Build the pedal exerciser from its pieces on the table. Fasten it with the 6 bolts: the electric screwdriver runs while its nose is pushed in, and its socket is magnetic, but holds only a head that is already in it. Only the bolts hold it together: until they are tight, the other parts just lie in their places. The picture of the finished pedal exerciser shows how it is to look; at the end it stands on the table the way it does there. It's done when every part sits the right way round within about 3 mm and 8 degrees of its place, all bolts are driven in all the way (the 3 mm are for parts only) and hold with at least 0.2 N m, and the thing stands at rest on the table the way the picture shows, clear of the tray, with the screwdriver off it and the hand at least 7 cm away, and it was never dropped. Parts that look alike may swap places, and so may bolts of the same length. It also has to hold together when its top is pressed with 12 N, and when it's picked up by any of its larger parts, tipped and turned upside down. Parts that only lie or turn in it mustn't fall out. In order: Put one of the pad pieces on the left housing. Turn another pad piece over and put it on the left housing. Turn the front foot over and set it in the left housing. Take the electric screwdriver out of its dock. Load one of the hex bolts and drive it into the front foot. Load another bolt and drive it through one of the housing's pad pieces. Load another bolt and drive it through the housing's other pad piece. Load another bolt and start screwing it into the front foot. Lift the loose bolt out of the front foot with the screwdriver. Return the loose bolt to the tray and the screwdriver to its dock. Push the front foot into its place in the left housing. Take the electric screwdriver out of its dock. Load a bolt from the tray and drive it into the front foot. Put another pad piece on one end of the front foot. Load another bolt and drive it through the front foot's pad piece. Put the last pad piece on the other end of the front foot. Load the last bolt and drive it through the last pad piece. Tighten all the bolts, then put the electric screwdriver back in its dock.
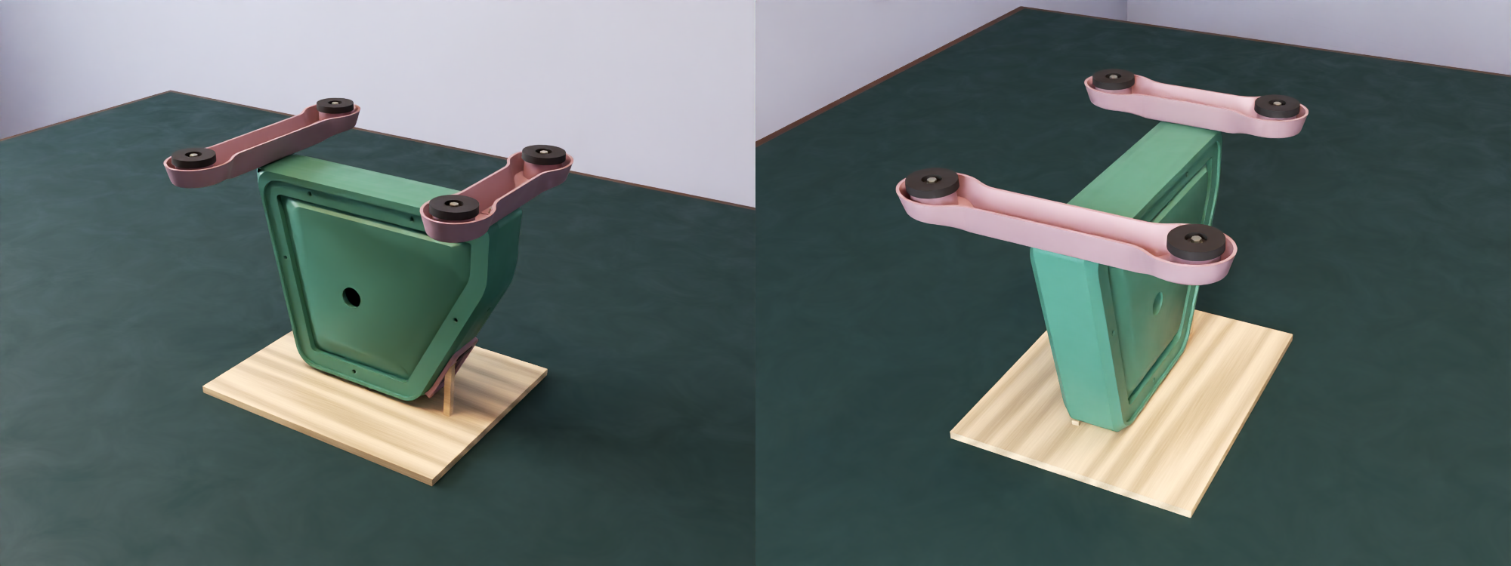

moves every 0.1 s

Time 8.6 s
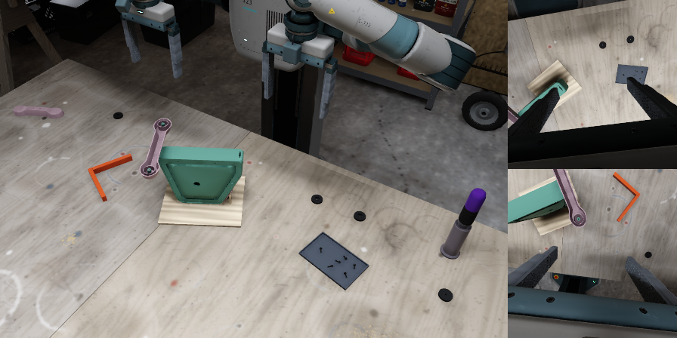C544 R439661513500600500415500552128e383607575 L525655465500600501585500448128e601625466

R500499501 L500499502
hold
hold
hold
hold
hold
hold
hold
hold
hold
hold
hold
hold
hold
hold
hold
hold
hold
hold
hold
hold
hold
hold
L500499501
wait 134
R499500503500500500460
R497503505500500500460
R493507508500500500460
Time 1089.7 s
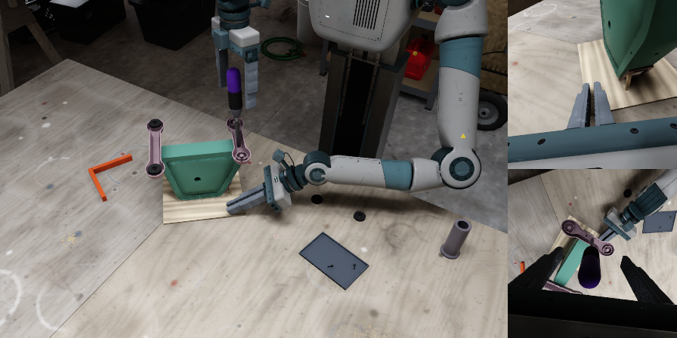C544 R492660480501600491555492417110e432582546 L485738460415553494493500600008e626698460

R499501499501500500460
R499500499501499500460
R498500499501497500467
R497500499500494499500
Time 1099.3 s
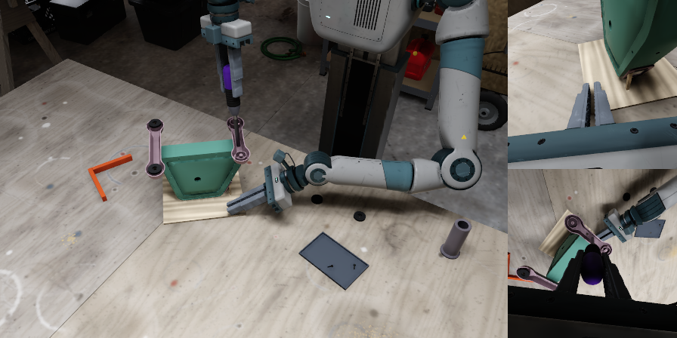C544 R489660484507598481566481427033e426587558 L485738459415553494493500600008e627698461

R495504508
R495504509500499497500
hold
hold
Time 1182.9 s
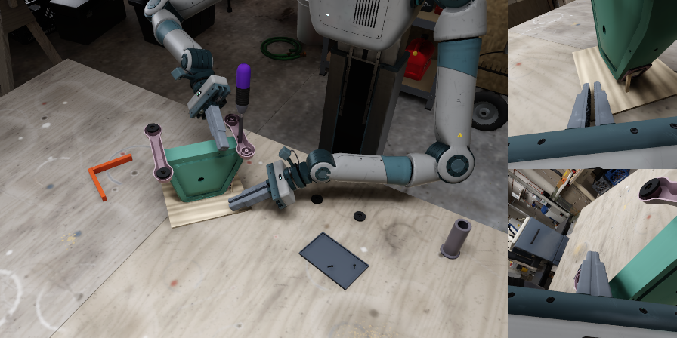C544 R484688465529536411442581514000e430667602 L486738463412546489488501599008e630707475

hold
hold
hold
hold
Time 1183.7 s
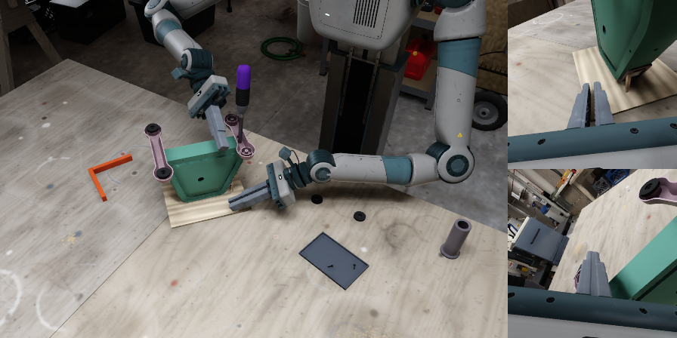C544 R484688465529536411442581514000e430667602 L486738463412546489488501599008e630707475

hold
hold
hold
hold
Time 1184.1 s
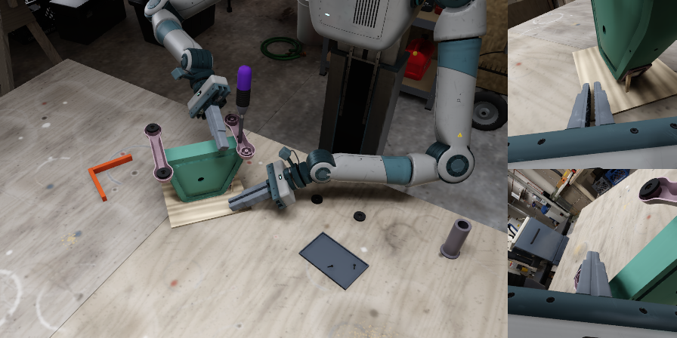C544 R484688465529536411442581514000e430667602 L486738463412546489488501599008e630707475

hold
hold
hold
hold
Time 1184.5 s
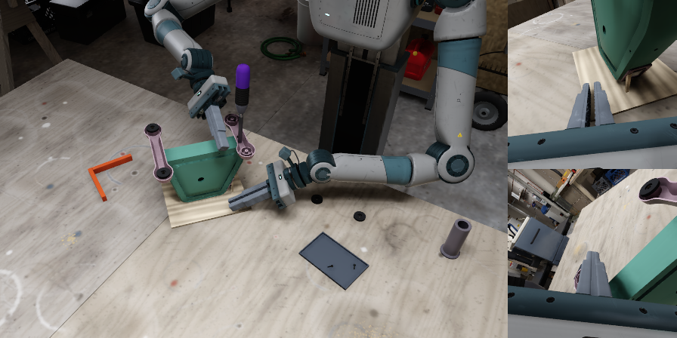C544 R484688465530536411442581514000e430667602 L486738463412546489488501599008e630707475

hold
hold
hold
hold
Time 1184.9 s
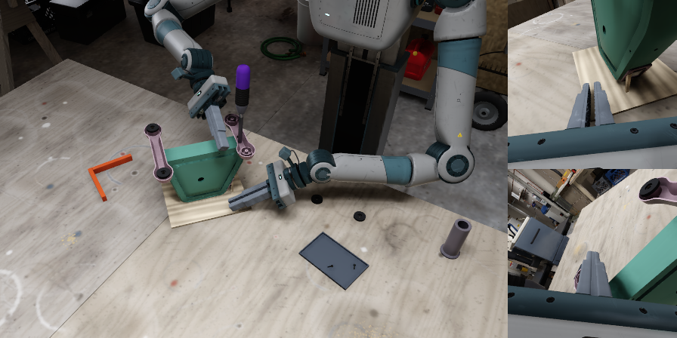C544 R484688465530536411442581514000e430667602 L486738463412546489488501599008e630707475

hold
hold
hold
hold
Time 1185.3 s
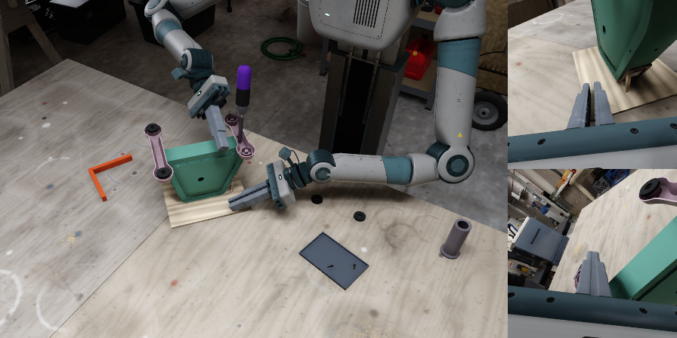C544 R484688465529536411442581514000e430667602 L486738463412546489488501599008e630707475

hold
hold
hold
hold
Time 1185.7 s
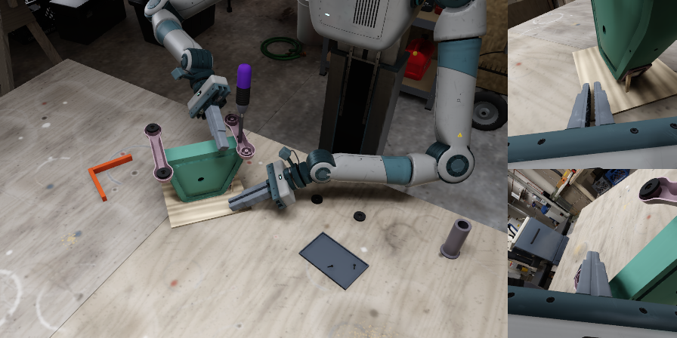C544 R484688465529536411442581514000e430667602 L486738463412546489488501599008e630707475

hold
hold
hold
hold
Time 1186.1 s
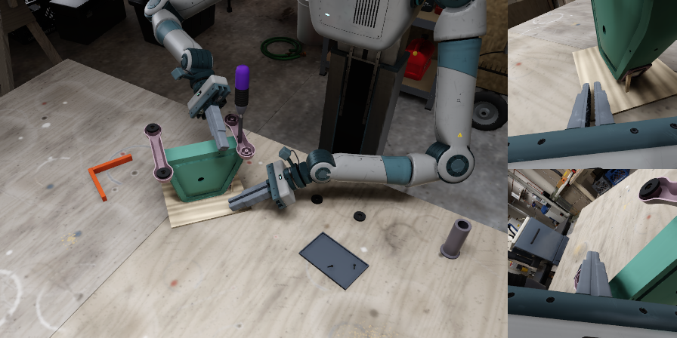C544 R484688465529536411442581514000e430667602 L486738463412546489488501599008e630707475

hold
hold
hold
hold
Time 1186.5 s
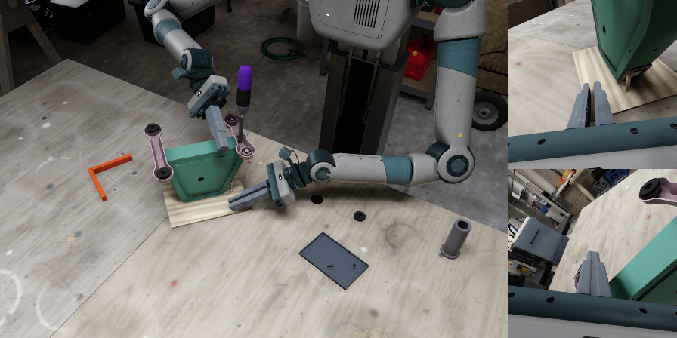C544 R484688465530536411442581514000e430667602 L486738463412546489488501599008e630707475

hold
hold
hold
hold
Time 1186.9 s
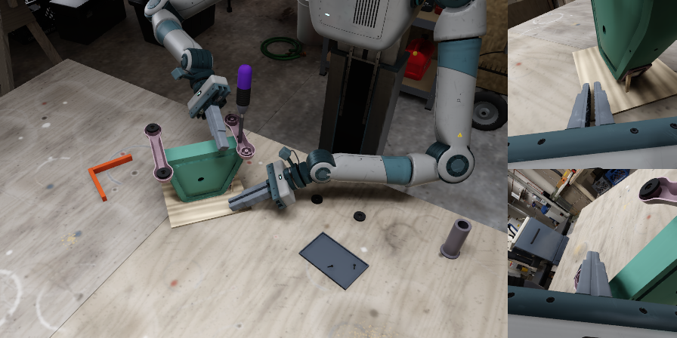C544 R484688465529536411442581514000e430667602 L486738463412546489488501599008e630707475

hold
hold
hold
hold
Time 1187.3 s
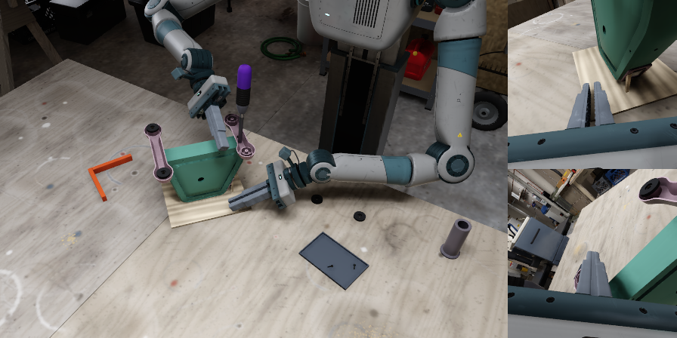C544 R484688465529536411442581514000e430667602 L486738463412546489488501599008e630707475

hold
hold
hold
hold
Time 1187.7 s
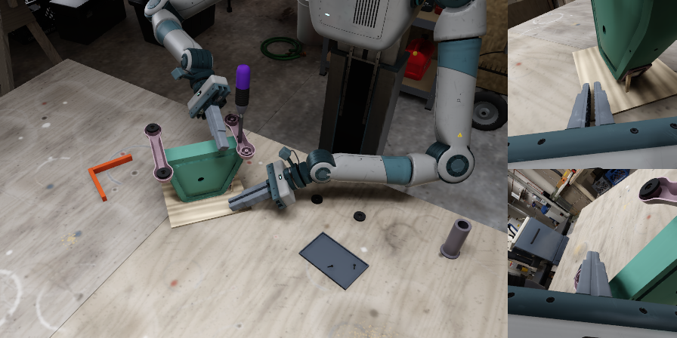C544 R484688465529536411442581514000e430667602 L486738463412546489488501599008e630707475

hold
hold
hold
hold
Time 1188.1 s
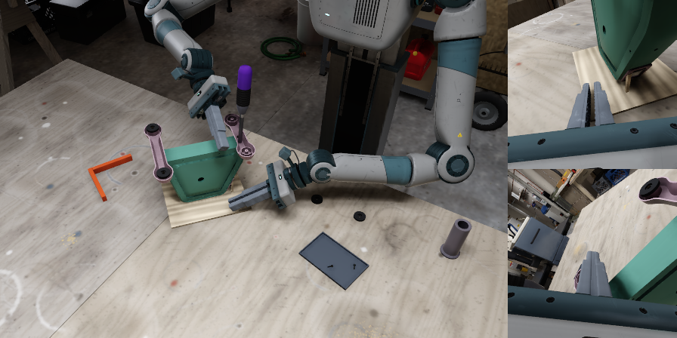C544 R484688465529536411442581514000e430667602 L486738463412546489488501599008e630707475

hold
hold
hold
hold
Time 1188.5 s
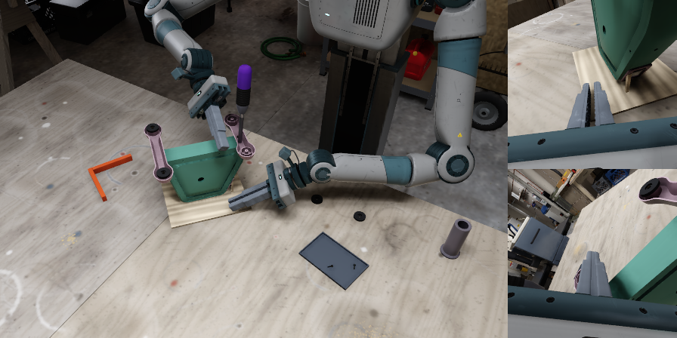C544 R484688465530536411442581514000e430667602 L486738463412546489488501599008e630707475

hold
hold
hold
hold
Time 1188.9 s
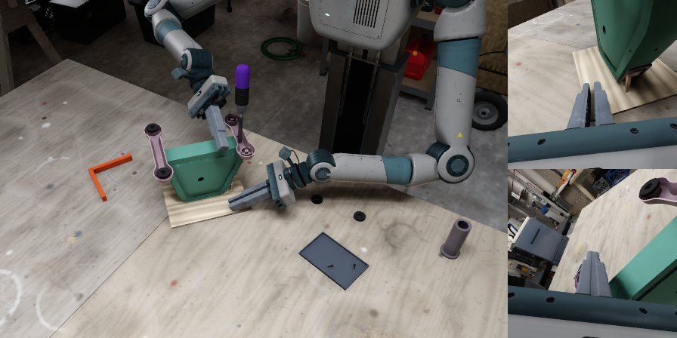C544 R484688465529536411442581514000e430667602 L486738463412546489488501599008e630707475

hold
hold
hold
hold
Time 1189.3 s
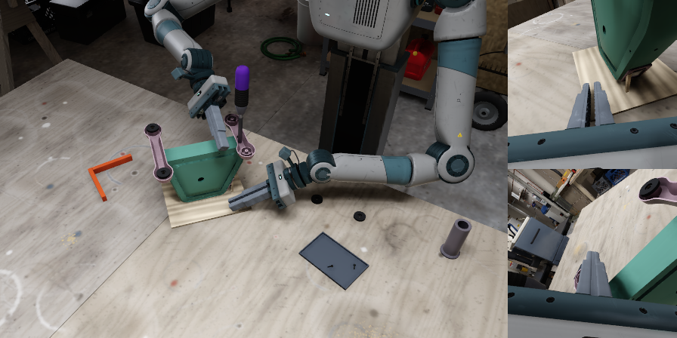C544 R484688465529536411442581514000e430667602 L486738463412546489488501599008e630707475

hold
hold
hold
hold
